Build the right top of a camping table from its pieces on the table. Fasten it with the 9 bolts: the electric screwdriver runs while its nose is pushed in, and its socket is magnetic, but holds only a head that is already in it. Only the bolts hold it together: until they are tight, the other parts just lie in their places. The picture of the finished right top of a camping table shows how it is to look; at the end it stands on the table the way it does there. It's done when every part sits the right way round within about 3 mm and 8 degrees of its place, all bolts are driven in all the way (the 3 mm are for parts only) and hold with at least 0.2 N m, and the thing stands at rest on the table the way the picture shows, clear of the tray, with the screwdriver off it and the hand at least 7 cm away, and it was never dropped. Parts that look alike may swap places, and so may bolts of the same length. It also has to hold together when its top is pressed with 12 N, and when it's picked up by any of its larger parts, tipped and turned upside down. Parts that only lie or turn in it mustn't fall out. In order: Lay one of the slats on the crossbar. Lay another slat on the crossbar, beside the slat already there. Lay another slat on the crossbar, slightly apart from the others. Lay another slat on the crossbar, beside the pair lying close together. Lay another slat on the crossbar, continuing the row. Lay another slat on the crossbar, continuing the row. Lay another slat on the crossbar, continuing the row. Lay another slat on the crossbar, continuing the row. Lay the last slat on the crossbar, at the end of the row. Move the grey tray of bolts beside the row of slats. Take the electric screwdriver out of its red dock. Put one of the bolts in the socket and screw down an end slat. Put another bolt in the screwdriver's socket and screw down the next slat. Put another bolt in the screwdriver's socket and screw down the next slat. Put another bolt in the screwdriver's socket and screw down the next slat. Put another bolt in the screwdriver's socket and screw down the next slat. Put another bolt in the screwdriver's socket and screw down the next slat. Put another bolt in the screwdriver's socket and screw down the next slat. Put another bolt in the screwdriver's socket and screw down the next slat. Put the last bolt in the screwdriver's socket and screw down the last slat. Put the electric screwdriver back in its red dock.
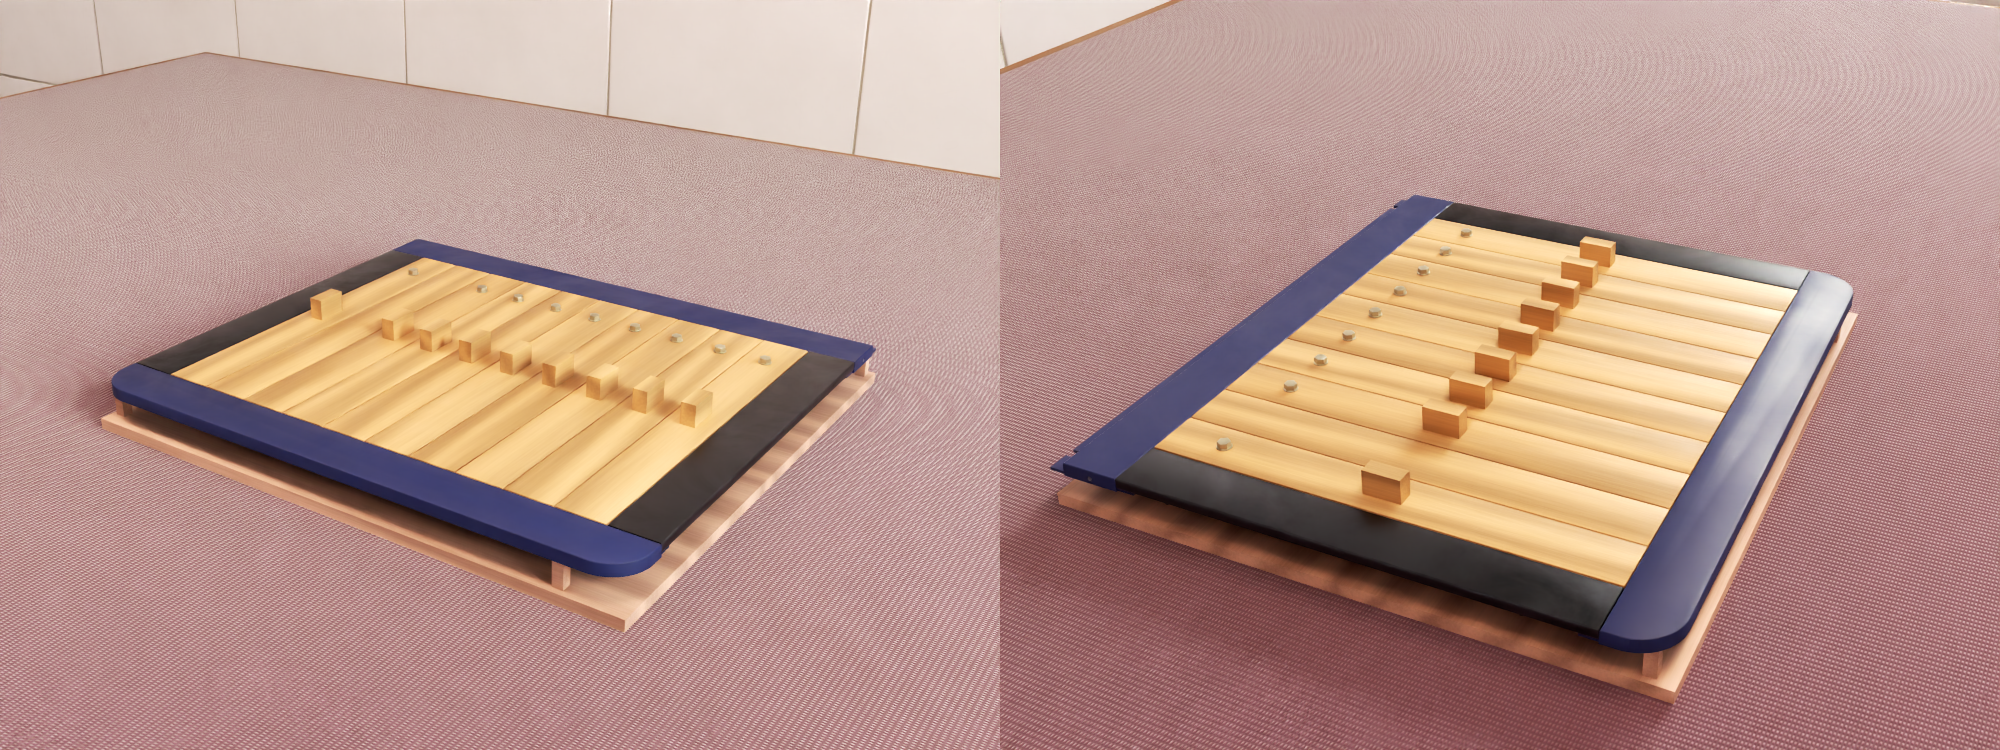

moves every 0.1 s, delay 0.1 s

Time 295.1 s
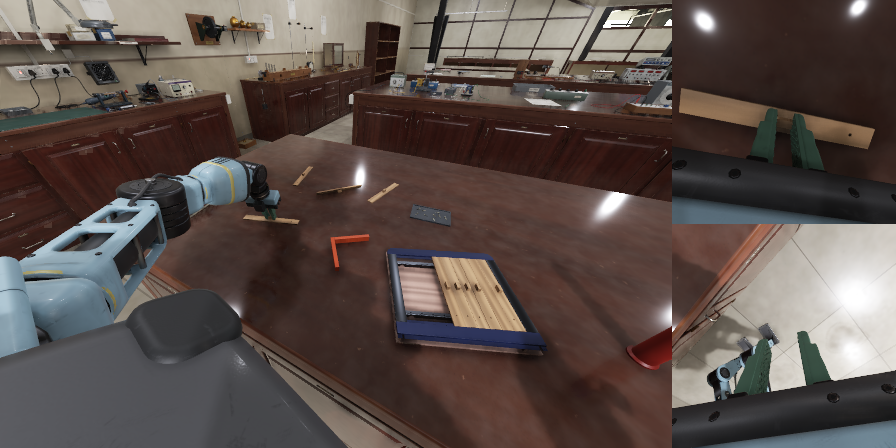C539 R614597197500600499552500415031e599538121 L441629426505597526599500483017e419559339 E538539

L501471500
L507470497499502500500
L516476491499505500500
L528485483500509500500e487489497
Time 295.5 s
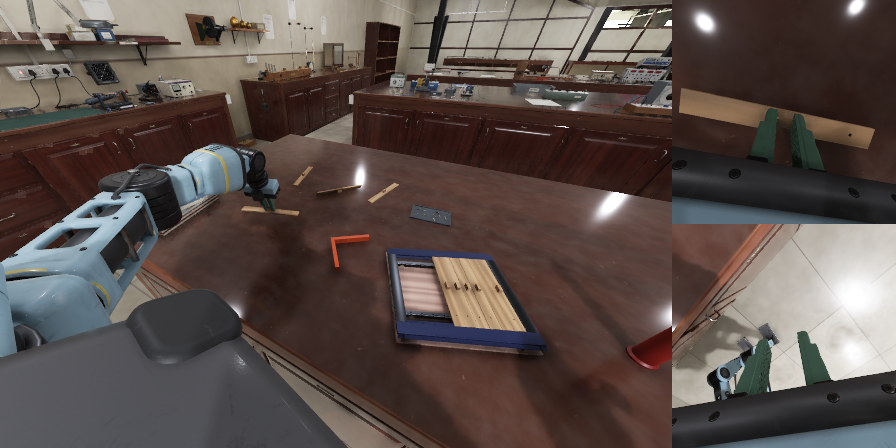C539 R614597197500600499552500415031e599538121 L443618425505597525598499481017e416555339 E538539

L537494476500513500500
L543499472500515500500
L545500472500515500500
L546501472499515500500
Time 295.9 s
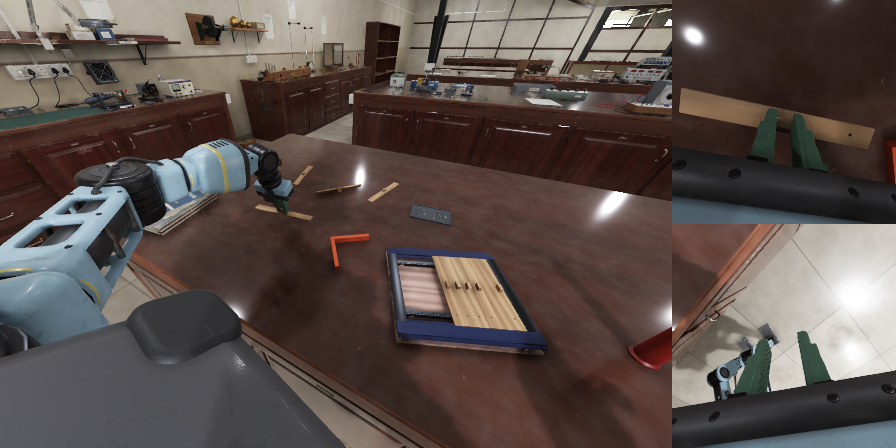C539 R614596196500600499552500415031e599537121 L459614414510596524593500463017e411551337 E538539

L546500473499515499500
L546500472499515499500e509498504
L545501472500515500500
L545499472500515500500
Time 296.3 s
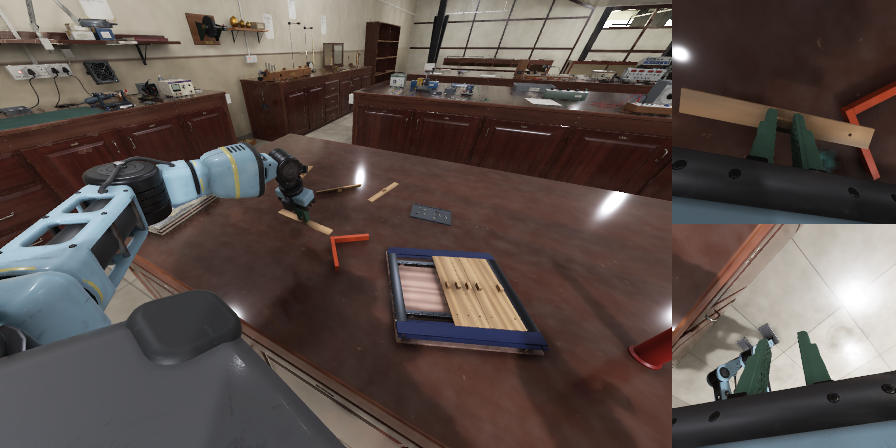C539 R614596196500600499552500415031e599537121 L479614401515597521582500443017e414550338 E538539

L545499472500515500500
L545501473500515500500
L546502472499516499500e523500506
L546501472499515499500
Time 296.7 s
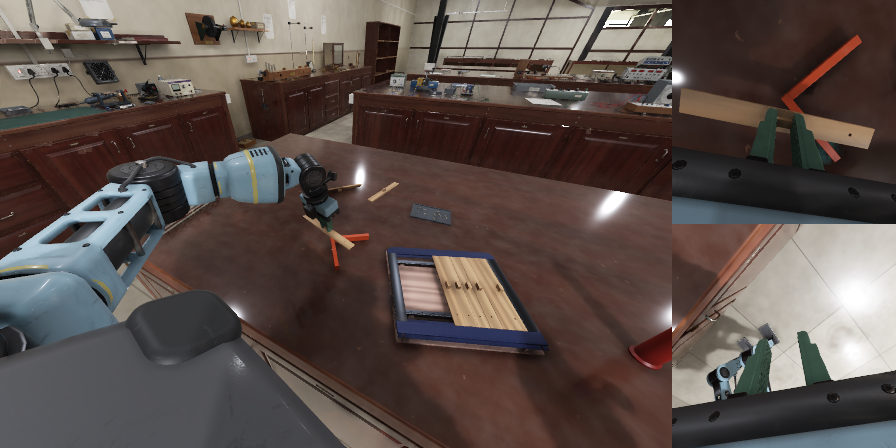C539 R614595196500600499552500415031e599537121 L498614389519597517567500425017e421551340 E538539

L545500473500515500500
L545502472500515500500
L545500472500515499500e530501504
L545500472500515500500
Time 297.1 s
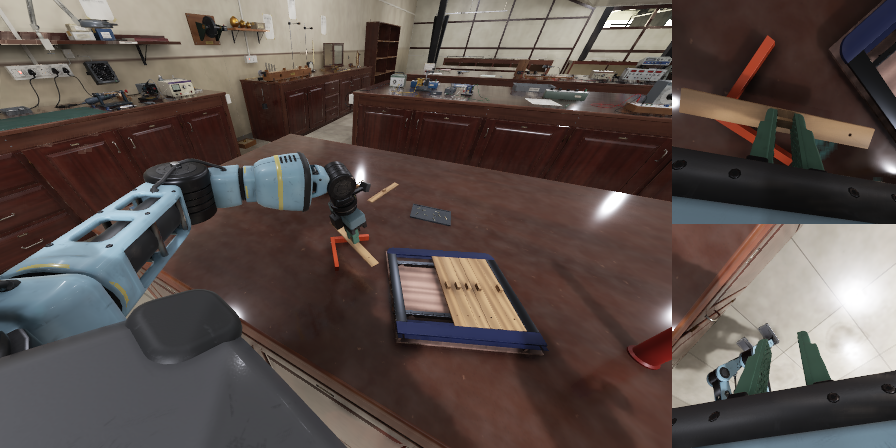C539 R614596196500600499552500415031e599537121 L518616377523597512548499412017e433553342 E538539

L545499472500515500500
L545500472500515500500
L545500472500515499500e537500498
L545500472500515499500
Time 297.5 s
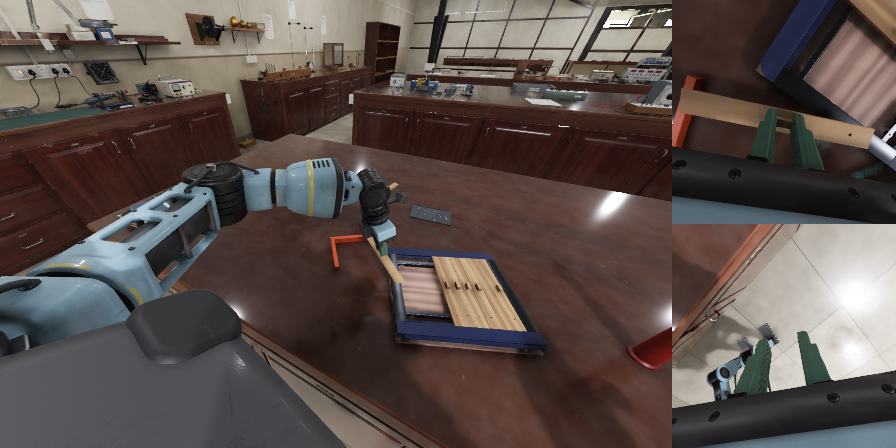C539 R614596196500600499552500415031e599538121 L538616364525597506527499404017e447554343 E538539

L545499472500515500500
L545501471500515500500
L544500472500515500500
L539503475500513500500e538501488
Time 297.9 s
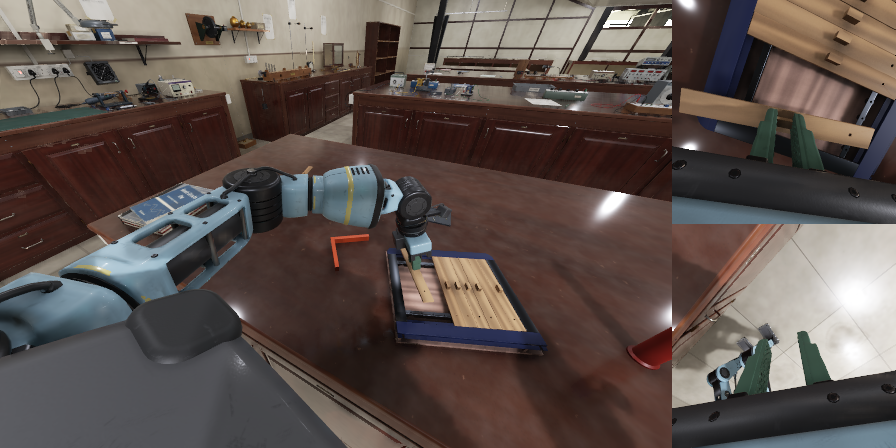C539 R614597196500600499552500415031e599538121 L557616352526597500504499400017e465555340 E538539

L531507480500510500500
L519508488500506499500
L509508494500503499500
L502507499
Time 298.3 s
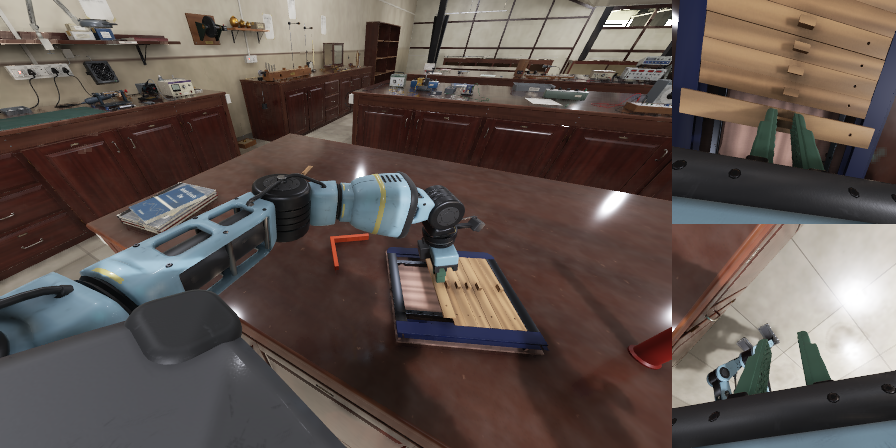C539 R614596196500600499552500415031e598537121 L569618344526597496490499400017e478556335 E538539

hold
hold
hold
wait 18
L500502500501500500500
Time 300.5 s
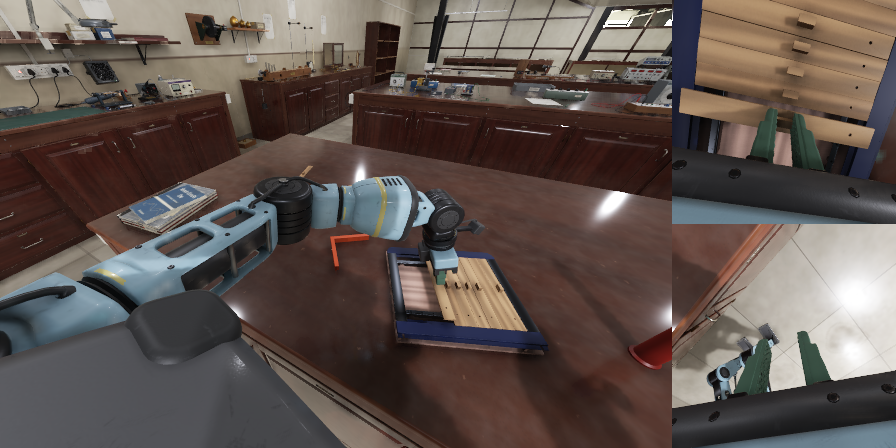C539 R614596196500600499552500415031e599537121 L569619344526597496490499400017e479557334 E538539

L499505499502500500500
L499507499502500500500
L499508500502500500500
L500507500
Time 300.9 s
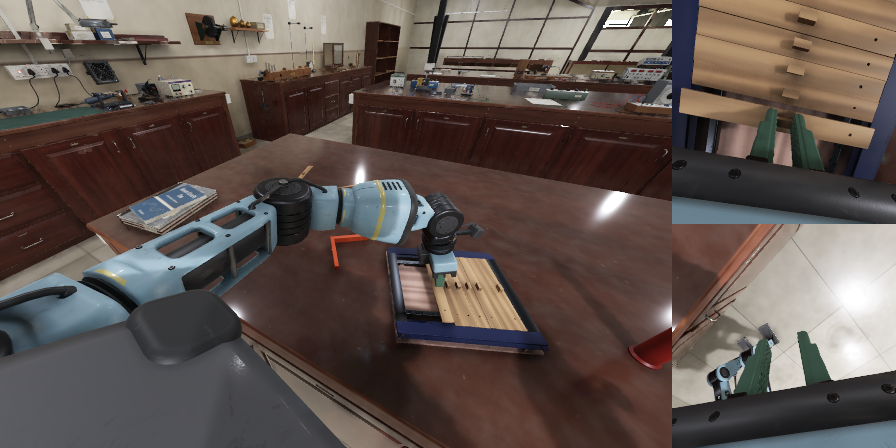C539 R614596196500600499552500415031e599537121 L569621343526597499490501400017e479557334 E538539

L500504499501500500500
L500502498
L500501499499500500500
L500502499
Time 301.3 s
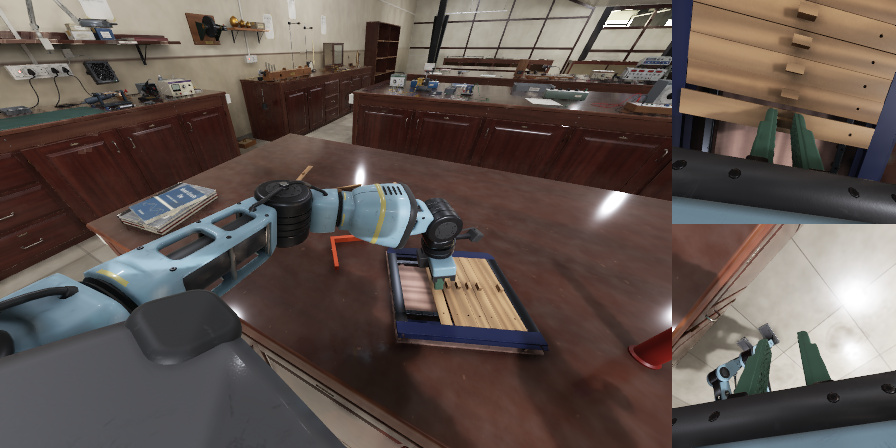C539 R614596196500600499552500415031e599537121 L568623343526597500490502401017e479558334 E538539

L500503499498500500500
L501503500
L501502500
L501501500
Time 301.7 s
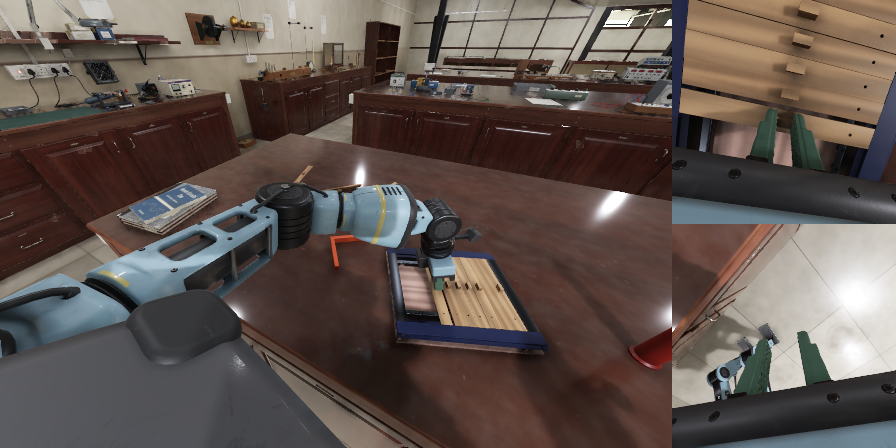C539 R614596196500600499552500415031e599537121 L569624343526597497490500401017e479559334 E538539

L502501500
hold
hold
L501501500
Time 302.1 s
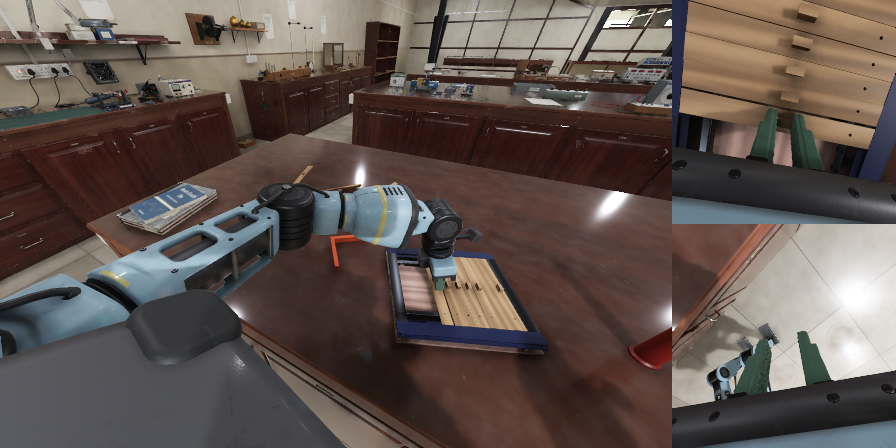C539 R614596196500600499552500415031e599537121 L569624343526597497490500401017e480559333 E538539

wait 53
L500501500500500500515
L500501500500500500514
hold
hold
hold
hold
hold
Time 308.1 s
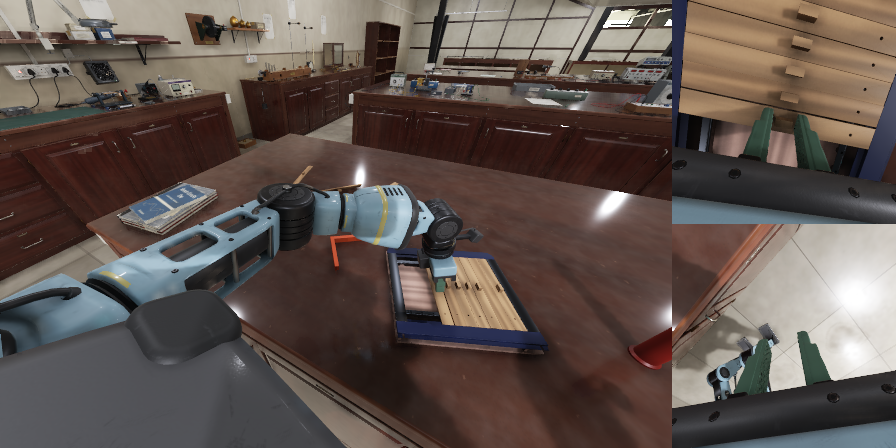C539 R614596196500600499552500415031e599537121 L569624343526597497490500400031e480559333 E538539

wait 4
L500498500
L500495500
L500488501
L500480501
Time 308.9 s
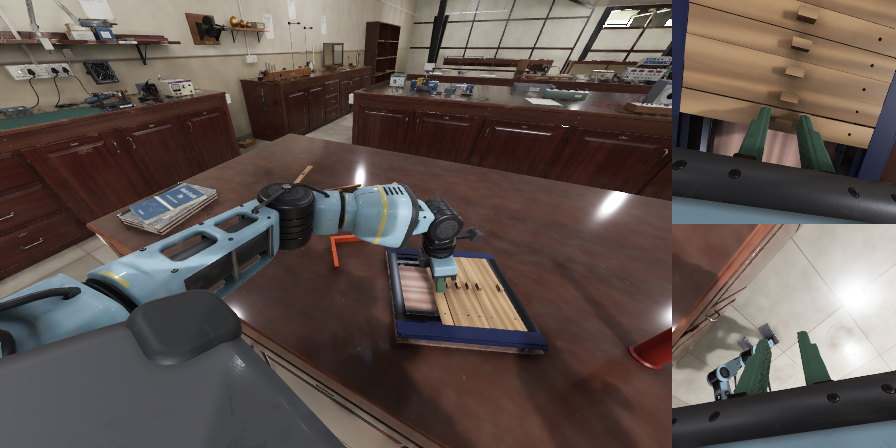C539 R614596196500600499552500415031e598537121 L569623343526597497490500400031e480559333 E538539

L500478500
L500482500e500488501
L500490500
hold
